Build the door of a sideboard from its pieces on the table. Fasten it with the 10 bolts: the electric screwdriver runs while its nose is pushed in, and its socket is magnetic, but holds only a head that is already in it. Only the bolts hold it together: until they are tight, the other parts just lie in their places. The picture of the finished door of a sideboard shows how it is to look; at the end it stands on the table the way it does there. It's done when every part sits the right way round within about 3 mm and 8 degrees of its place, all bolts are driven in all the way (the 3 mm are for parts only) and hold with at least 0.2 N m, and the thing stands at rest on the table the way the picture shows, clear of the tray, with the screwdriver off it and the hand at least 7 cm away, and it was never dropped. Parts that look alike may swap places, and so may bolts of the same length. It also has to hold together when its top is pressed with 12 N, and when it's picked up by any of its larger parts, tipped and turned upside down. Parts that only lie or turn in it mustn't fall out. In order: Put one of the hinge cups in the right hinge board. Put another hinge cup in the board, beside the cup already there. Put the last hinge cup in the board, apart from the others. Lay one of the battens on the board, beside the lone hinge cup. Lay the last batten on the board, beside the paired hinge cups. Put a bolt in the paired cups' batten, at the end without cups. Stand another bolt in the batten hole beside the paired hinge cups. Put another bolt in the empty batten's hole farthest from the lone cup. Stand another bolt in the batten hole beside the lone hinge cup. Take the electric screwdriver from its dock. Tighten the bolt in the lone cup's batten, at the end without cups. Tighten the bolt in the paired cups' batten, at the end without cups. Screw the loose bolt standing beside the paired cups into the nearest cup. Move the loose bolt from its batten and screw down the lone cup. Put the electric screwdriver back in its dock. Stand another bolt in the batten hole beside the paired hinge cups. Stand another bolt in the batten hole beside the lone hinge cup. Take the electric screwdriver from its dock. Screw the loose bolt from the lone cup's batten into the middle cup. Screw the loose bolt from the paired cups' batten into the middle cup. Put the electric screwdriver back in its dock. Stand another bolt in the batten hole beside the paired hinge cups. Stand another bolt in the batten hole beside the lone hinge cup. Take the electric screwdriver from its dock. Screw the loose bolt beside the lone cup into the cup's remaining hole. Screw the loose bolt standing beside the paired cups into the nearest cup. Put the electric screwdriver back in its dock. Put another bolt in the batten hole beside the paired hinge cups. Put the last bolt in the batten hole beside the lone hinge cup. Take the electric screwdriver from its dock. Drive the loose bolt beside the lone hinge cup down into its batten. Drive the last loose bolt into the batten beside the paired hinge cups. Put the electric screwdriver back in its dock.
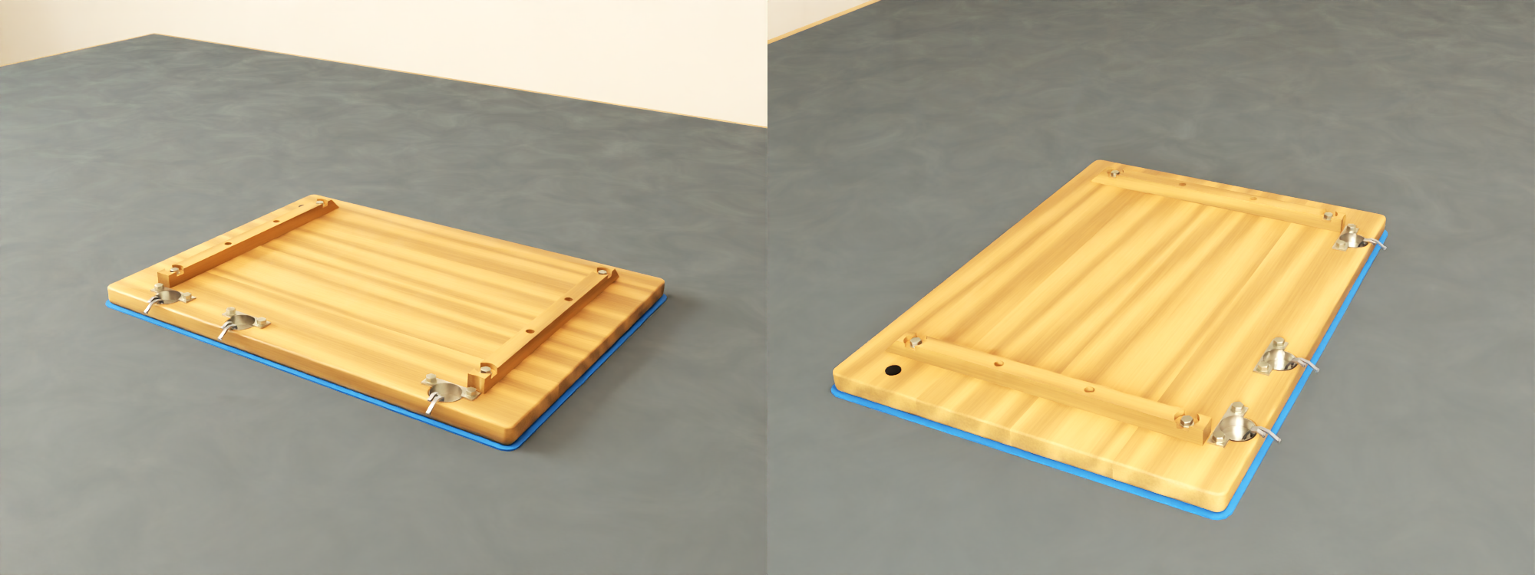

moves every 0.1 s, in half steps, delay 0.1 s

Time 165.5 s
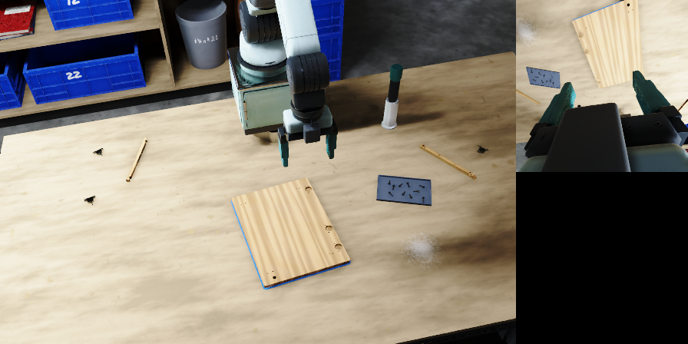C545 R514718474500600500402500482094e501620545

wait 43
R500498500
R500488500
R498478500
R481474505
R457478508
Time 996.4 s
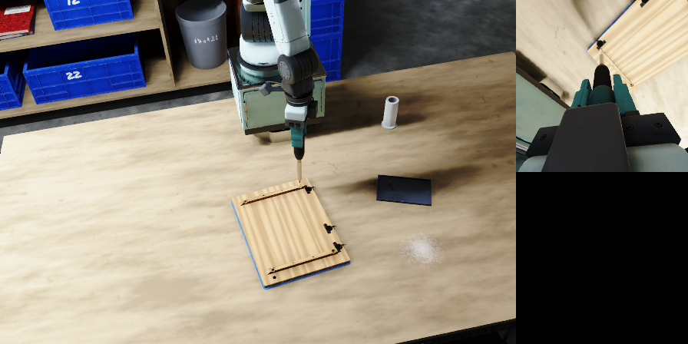C545 R512743518500600500474500403036e492614554

R522510507
R520522508
R512526506
R502518501
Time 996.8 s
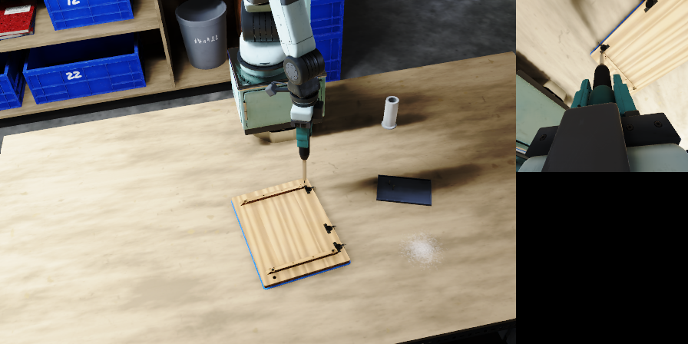C545 R515746520500600500474500403036e494615553

R500510500
hold
R502500500
hold
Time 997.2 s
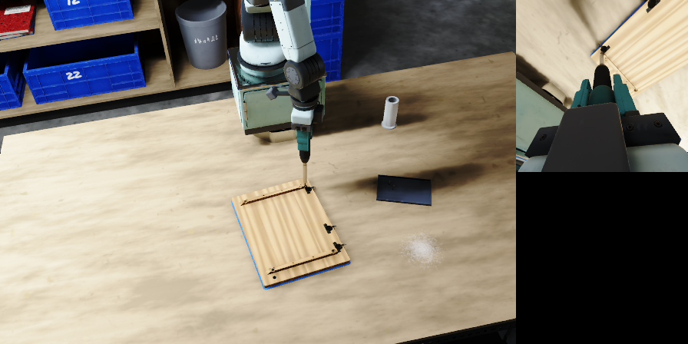C545 R516748520500600500474500403036e495617550

hold
hold
hold
hold
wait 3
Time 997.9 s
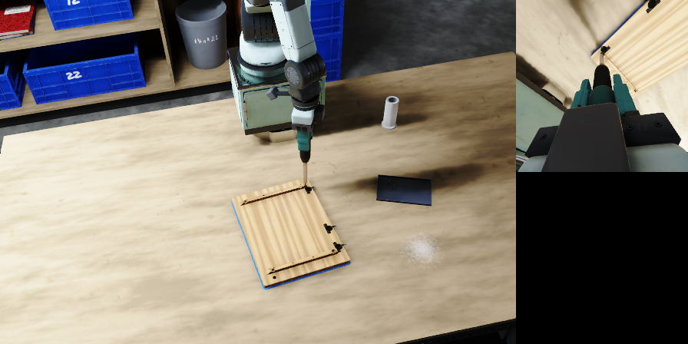C545 R516748520500600500474500403036e495617550

hold
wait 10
R500500498
R500502498
R500502498
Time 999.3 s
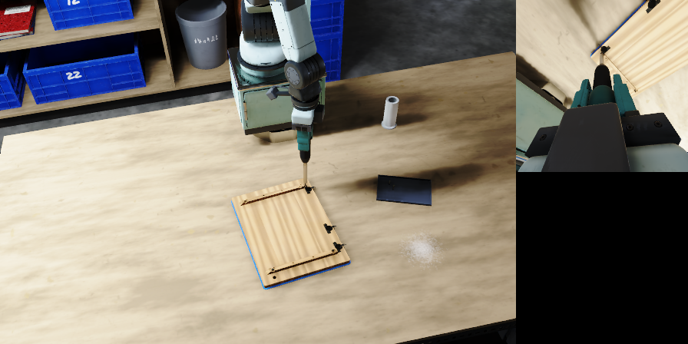C545 R516748520500600500474500403036e495617550

R500502500
R500502500
R500502500
R500502500
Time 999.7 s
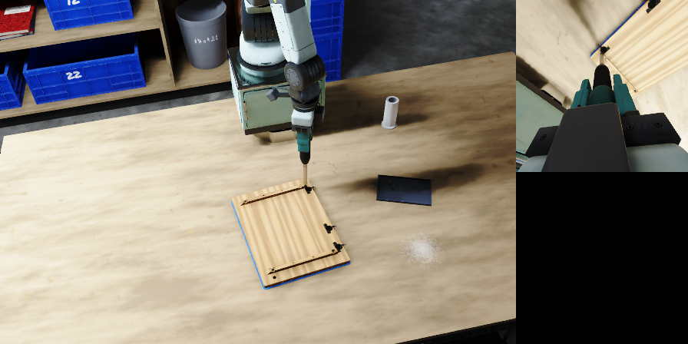C545 R516749519500600500474500403036e496617549

hold
R500500500
R500500500
R500502500
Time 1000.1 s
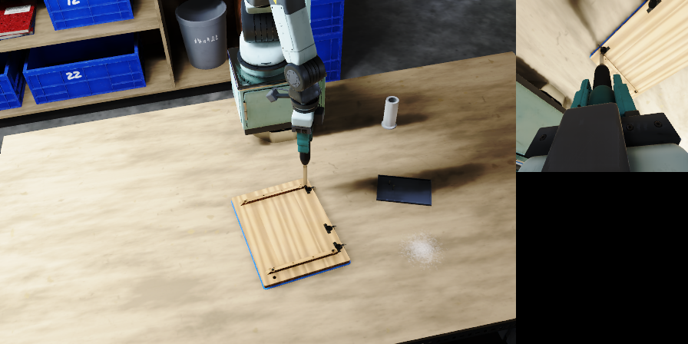C545 R516750519500600500474500403036e496617549

hold
R500500500
R500500500
R500502500
hold
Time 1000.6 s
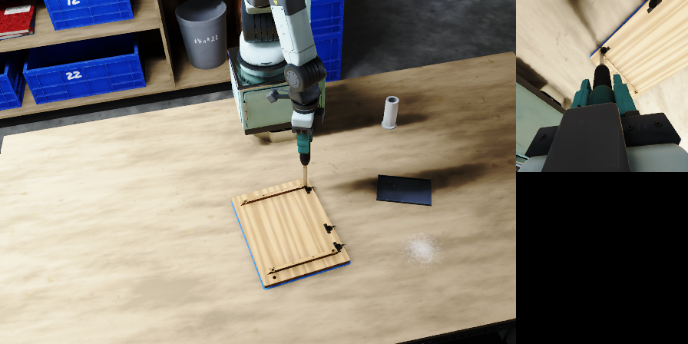C545 R516751519500600500474500403036e496618548

R500500500
R500500500
R500502500
hold
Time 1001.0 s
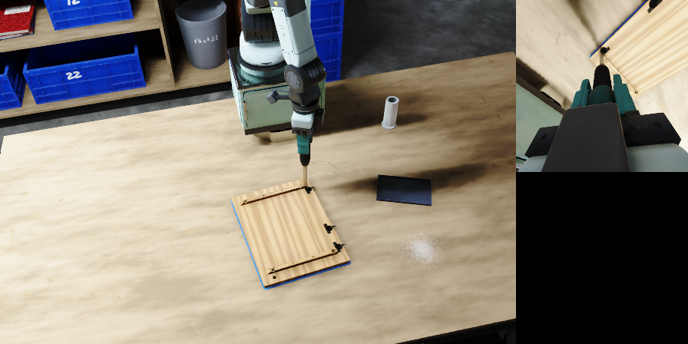C545 R516751519500600500474500403036e496618548

hold
hold
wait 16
R500504500
hold
